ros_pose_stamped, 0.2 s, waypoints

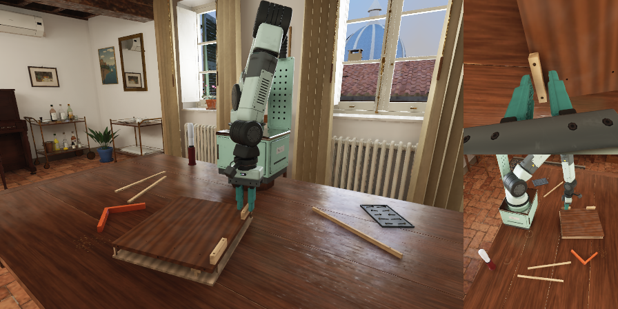R 330 168 69, 0 1 -100, 24 -97 -1, 25. Camera 928 534 406, -80 -55 -24, -57 82 -1
pose: {position: {x: 0.3298, y: 0.1685, z: 0.0688}, orientation: {x: -0.993, y: -0.120, z: -0.001, w: 0.003}}
gripper: {position: 0.0249}

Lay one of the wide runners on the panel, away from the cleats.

pose: {position: {x: 0.3341, y: 0.1498, z: 0.0897}, orientation: {x: -0.993, y: -0.122, z: -0.002, w: 0.003}}
